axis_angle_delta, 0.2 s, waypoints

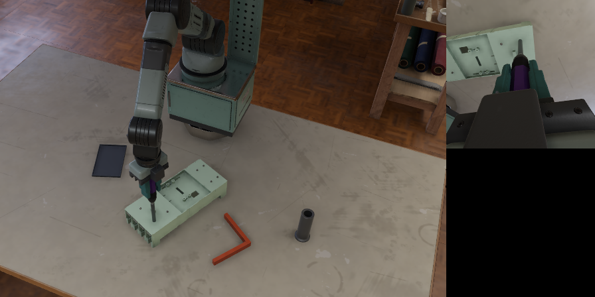R 538 44 222, -1 0 -100, 92 -39 -1, 27. Camera 1345 531 1347, -66 -23 -72, -37 93 4

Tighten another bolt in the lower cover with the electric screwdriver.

position: 0.0 0.0 -0.4; rotation: -0.45 -0.89 0.07 0.3; gripper: 0.0
